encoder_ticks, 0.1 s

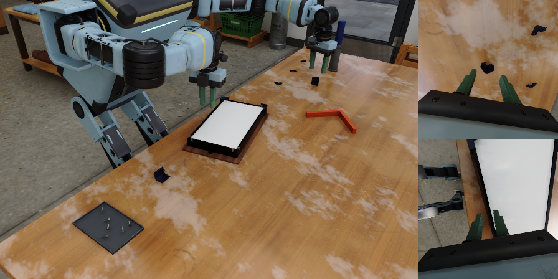R joints 122 13 -96 117 -91 84 1, 360 4 90, -1 0 -100, 98 22 -1, 24. L joints 111 69 -84 77 88 -87 79, 527 540 77, 0 -1 -100, -95 32 0, 52. Torso joints 355. Base. Camera 1005 -856 645, -50 67 -55, 80 59 0
3435,2201,954,3377,1010,3004,2059,24,3313,2831,1094,2920,3044,1063,2942,52,355,0,0,2048

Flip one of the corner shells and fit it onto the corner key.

3435,2201,954,3377,1010,3004,2059,24,3301,2828,1093,2920,3042,1076,2940,52,355,0,0,2048
